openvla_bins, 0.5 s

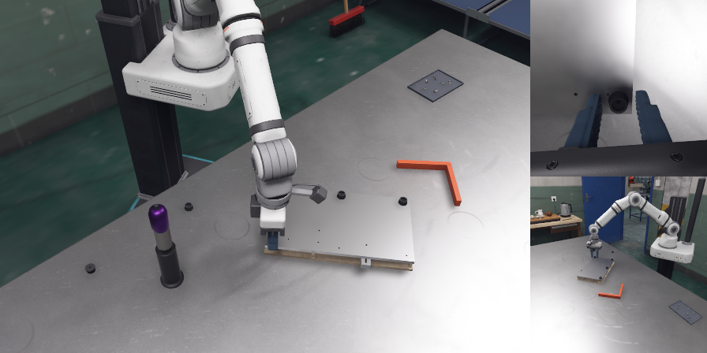R 17 127 1071, 1 71 71, -5 71 -71, 32. Base. Camera 1651, 0 -71 -71

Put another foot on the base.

122 111 115 128 129 127 75 128 128 128
